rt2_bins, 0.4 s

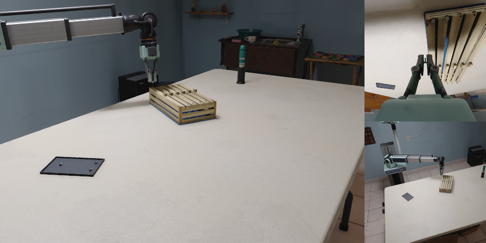R 514 680 125, 16 -10 -98, 56 83 0, 6. Base. Camera 1403 -390 449, -53 77 -35, 82 57 -1

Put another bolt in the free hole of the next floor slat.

0 113 181 123 112 103 137 254 128 128 128
